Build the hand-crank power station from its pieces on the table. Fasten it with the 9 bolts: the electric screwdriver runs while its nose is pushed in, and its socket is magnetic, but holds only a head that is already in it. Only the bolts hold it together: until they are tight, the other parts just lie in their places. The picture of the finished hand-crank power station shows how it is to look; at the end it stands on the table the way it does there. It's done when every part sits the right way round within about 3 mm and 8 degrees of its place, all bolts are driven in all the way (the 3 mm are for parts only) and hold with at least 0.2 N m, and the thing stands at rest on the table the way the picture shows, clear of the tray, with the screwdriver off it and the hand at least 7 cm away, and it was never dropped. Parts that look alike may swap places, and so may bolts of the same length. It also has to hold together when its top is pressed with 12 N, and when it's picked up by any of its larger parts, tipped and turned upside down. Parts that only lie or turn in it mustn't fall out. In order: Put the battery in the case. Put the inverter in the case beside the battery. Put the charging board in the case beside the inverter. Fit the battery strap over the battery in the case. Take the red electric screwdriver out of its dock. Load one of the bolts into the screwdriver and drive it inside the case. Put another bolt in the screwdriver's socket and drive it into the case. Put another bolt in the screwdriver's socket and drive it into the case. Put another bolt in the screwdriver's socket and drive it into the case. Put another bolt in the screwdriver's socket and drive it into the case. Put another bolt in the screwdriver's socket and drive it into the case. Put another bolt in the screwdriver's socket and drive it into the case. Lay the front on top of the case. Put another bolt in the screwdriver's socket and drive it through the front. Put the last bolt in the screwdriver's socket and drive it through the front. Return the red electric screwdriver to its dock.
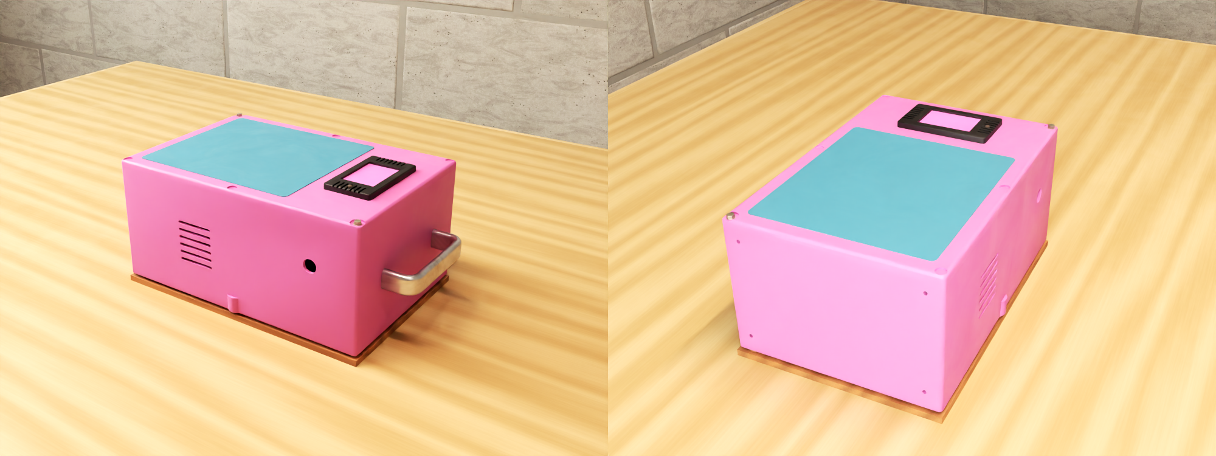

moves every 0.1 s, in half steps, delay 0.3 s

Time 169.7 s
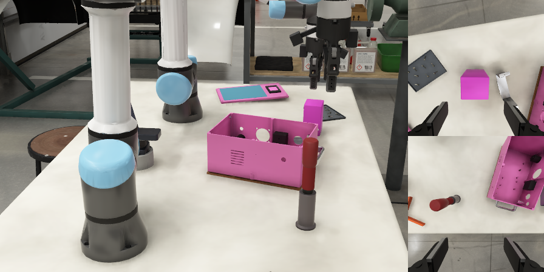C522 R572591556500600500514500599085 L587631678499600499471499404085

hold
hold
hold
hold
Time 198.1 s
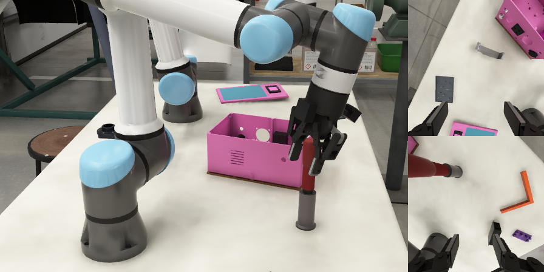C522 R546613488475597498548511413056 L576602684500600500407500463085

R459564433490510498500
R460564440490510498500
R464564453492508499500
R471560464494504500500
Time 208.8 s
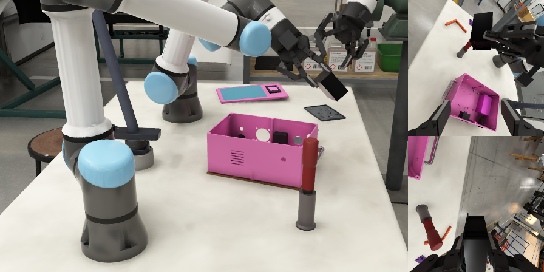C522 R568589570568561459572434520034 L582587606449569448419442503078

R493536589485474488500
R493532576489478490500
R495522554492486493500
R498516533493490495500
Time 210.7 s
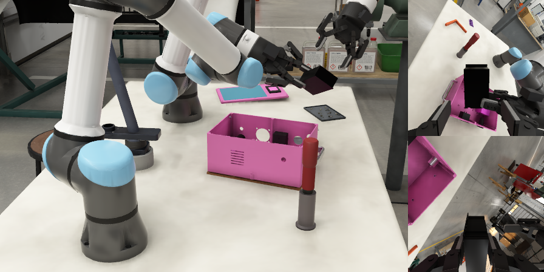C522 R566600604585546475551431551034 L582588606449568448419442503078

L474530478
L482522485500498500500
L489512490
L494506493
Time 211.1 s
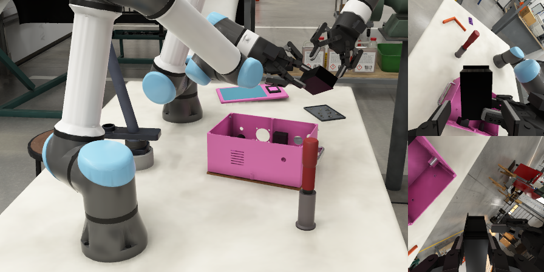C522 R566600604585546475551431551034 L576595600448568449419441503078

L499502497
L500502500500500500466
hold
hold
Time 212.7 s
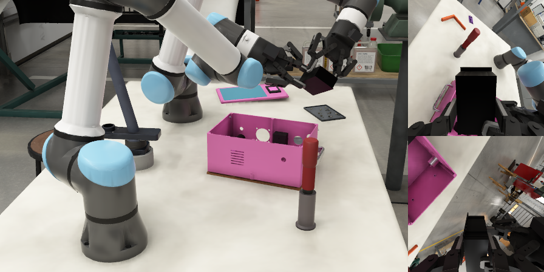C522 R565600604586545475551431551035 L574598598448568448419441503057

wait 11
R500498500498500499522
R500500500500500500500
hold
L500496500
hold
hold
hold
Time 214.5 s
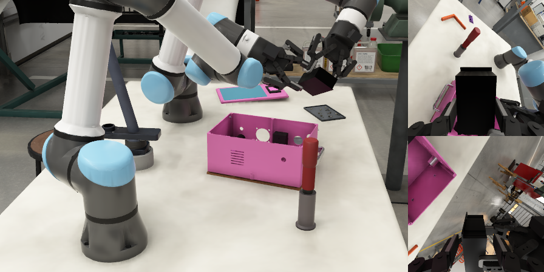C522 R565600604586545475551431551057 L574598598448569449419441503057

R488494504
R469482510500500500494
R456474505499498502500
R451472488498494506500
R468478458497490509500
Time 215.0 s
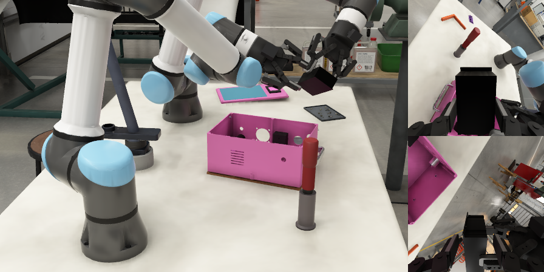C522 R562599604586545475551431551052 L574598598448569449419441503057

R497488427494486515500
R517498404495484519500
R519502396495482519500
R517504397493482519500 L490504503502504494500
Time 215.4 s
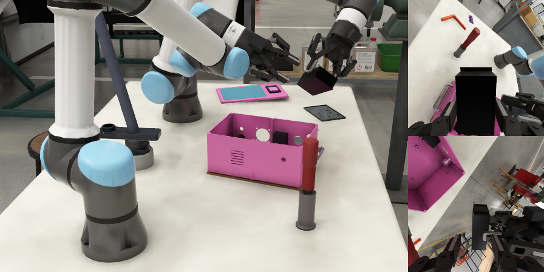C522 R556594596584550480552436557051 L574598598448569449419441503057

R512506398493482519500 L475516505507510488500
R511510395493482519500 L461524507511514481500
R509512395493482519500 L452530508513518475500
R506514398494484517500 L447530510514520473500
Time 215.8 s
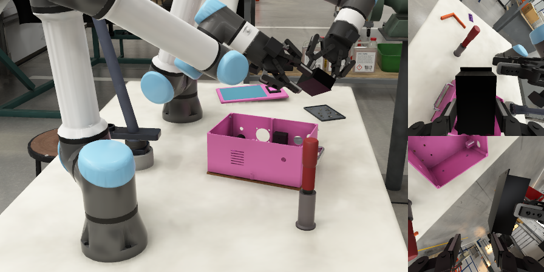C522 R560595573579560488551446567051 L572600599450572452417445504057

R503514399494484517500 L447532510514520473500
R500516396493482519500 L449532511514520473500
R498518395493482519500 L449532511515520471500
R497520399494484517500 L451530512514518473500
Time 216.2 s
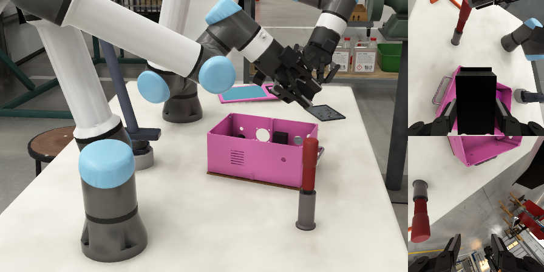C522 R562598550572570495547457577051 L561607601459585467409461512057

R495522398494484517500 L449530511514518473500
R493524397494484517500 L449530511514520473500
R491524397493484519500 L447530510514520473500
R490526396493484519500 L447530510514520473500
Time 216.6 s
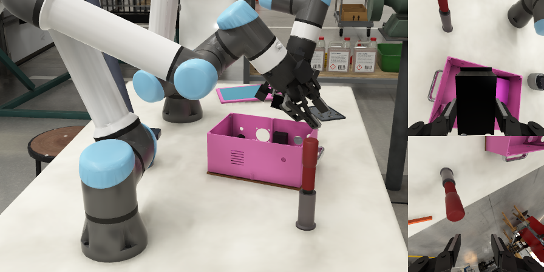C522 R562603528562579501541466585051 L549615603474595482405478522057

R486526399494484517500 L447532510514520473500
R483528402494484517500 L457542507513516477500
R482528399491482518500 L468562505510512485500
R479528401491482518500 L482572504505506491500
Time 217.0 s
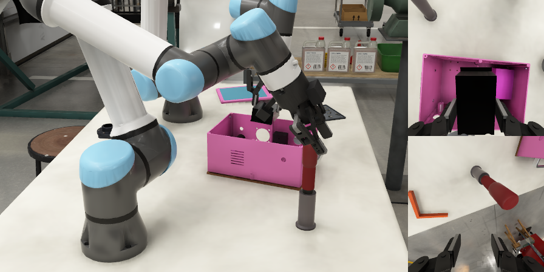C522 R559609505551586505533475591051 L538623605492600495407494535057

R479528402494484517500 L493572502
R477532402493484519500 L497560501
R476532404491484518500 L499542502
R473534405491484518500 L500522500
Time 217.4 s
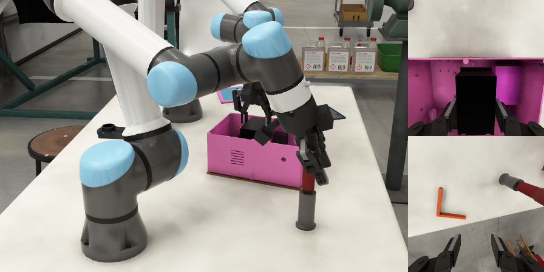C522 R555615482539592507523483596051 L533638606500600500408500540057

R470538403493484519500
R469538405493484519500 L500498500
R466540406491482518500
R467542411492482516500
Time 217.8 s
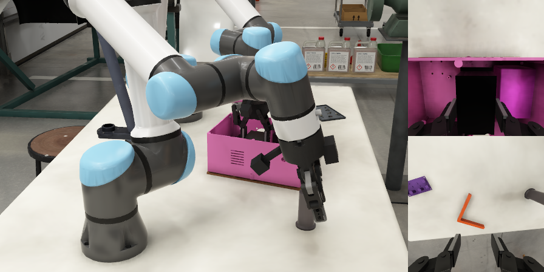C522 R549622461526596507512490599051 L533645606500600500408500540057

R467546411492484516500
R467550411491484518500
R467550417491484518500
R470554427493486514500
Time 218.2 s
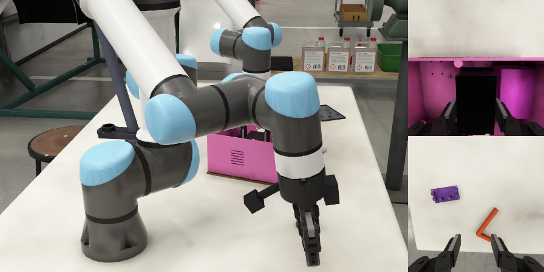C522 R542632441513599505499495600051 L533645606500600500408500540057

R476554444494490511500
R483552464495494509500
R494542483
R500526496496498500500
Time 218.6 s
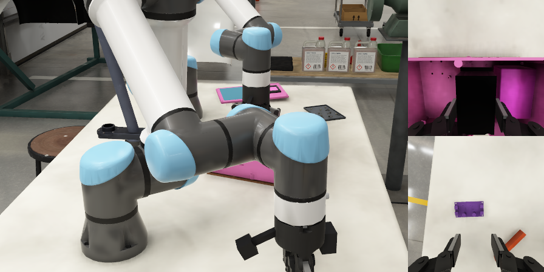C522 R535644425502600502489498599051 L533645606500600500408500540057

R500510500
hold
hold
hold
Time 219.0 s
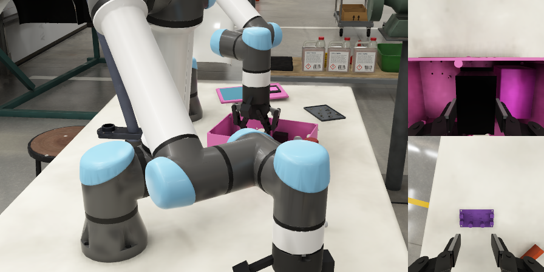C522 R534650422500600500487500599051 L533645606500600500408500540057

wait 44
L500502500
L501516498
L503532499
L502540501
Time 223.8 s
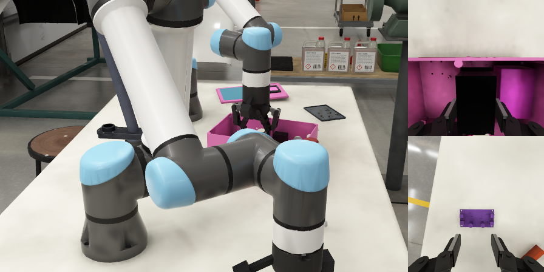C522 R534650422500600499487501599051 L533645606500600500408500540057

L500538500497500501500
L498526499
L500518500
L500510500
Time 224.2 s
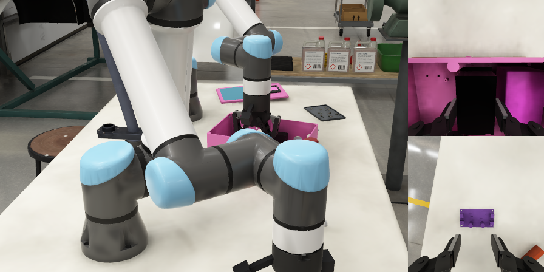C522 R534650422500600499487501599051 L533652606500600500408500540057

L500506500
L500502500
hold
hold
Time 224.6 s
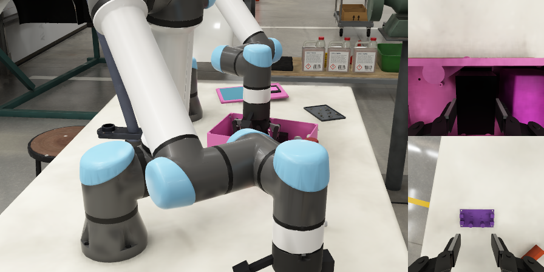C522 R534650422500600499487501599051 L533657606500600499408500540057

hold
L500500500500498500515
L500500500500498500506
L500500500500500500500
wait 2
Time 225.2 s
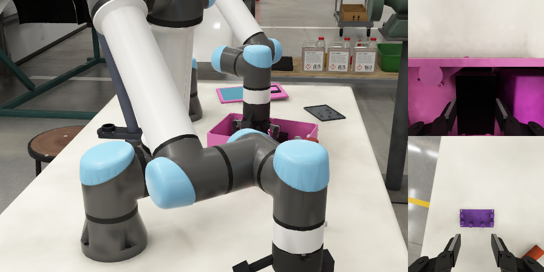C522 R534650422500600499487501599051 L533657606500600499408500539065

L503496503505500508500
L506492507509500521500
L507490509513500528500
L507488509516500532500
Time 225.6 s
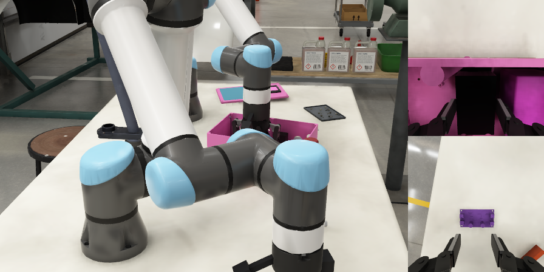C522 R534650422500600499487501599051 L533657606499600500408499540064

L505488504514500531500
L503492499512500530500
L502496501509500522500
L499498502505500510500
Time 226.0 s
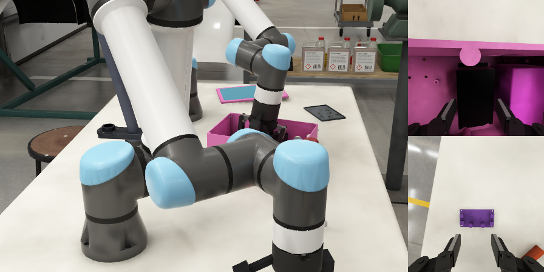C522 R534650422500600499487501599051 L535654608479597510411477538064

L496498500502500505500
L493498502
L492500504
L490500505
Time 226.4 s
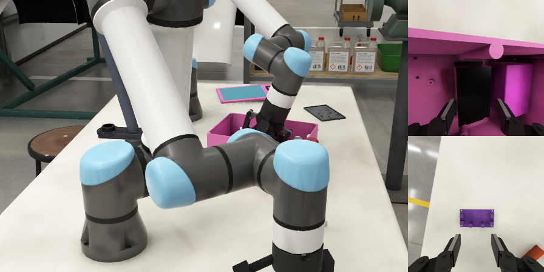C522 R534650422500600499487501599051 L535654608466593515415463537064

L490500505
L490500503
hold
L497502501
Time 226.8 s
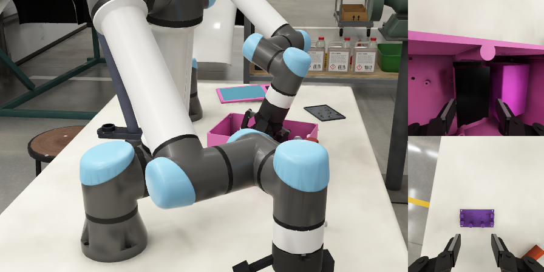C522 R534650422500600499487501599051 L533653608466593515415463537064

hold
hold
hold
hold
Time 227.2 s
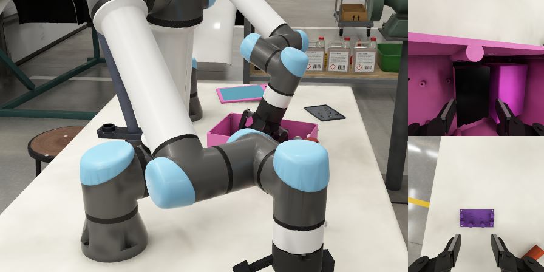C522 R534650422500600499487501599051 L532653609466593515415463537064

hold
L497500501
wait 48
R502508501 L503496499
R502526501 L508490496
R501540503502500501500 L510474495
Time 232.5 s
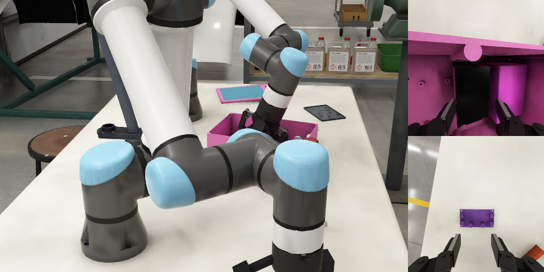C522 R534650422500600499487501599051 L532653609466593515415463537064

R499546502 L508450496
R500538500 L504430500
R499530502 L503418499
R500518500 L504418506497504501489
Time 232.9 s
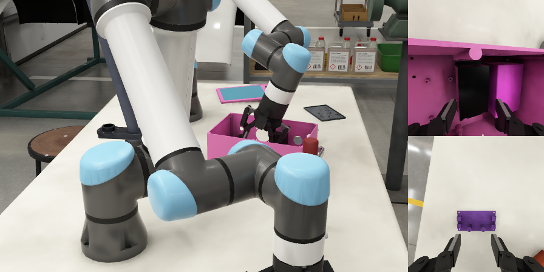C522 R534657423500600500487500599051 L534647608465593515415462537064

R500516500 L513420516493510506500
R500512500 L524436528488516510500
R500512500 L533454538482522513500
R500508500 L535472543480526514500
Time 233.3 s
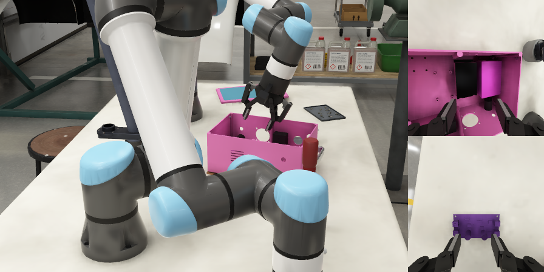C522 R534662423500600500487500599051 L535630610465593513417463541052

L536484546480526514500
R500500500500500500475 L536492546480526514500
L536500546480526514500
L537504544480526514500
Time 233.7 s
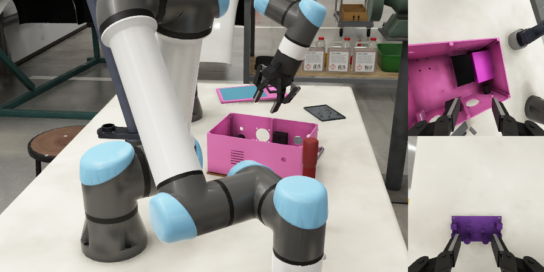C522 R534664423500600500487500599051 L543622619458591506429464561053

L537506544480526514500
L536510546481526512500
L536516546481526512500
L536520546480526514500
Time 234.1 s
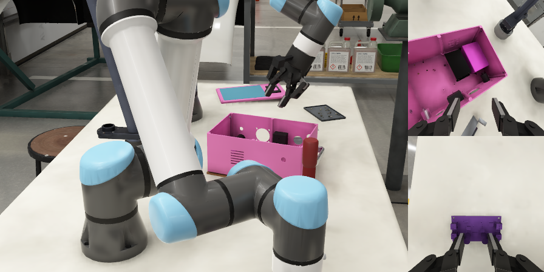C522 R534664423500600500487500599038 L551623629450587501447468579053

L538522546480526514500
L535526545481526512500
L535532545481526512500
L536540546480526514500
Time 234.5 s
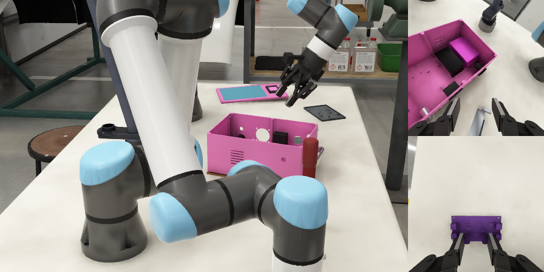C522 R534664423500600500487500599038 L559627639442581498467478592053

L537546544480526514500
L528554540481524512500
L515560535484520509500
L497556526489514507500
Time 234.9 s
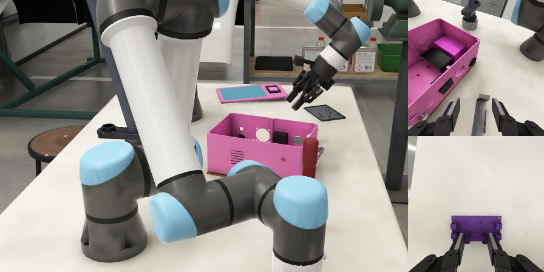C522 R534664423500600500487500599038 L567635649433575498488491599053

L485540512495506502500
L484524503
hold
hold
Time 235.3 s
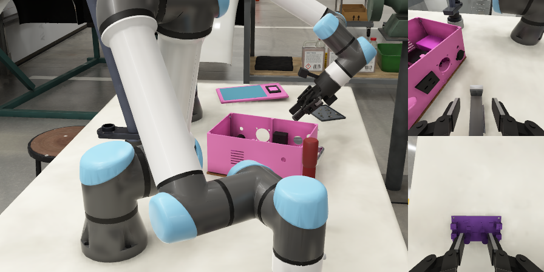C522 R534664423500600500487500599038 L567647655429571499498500600053

hold
L500500500
hold
hold
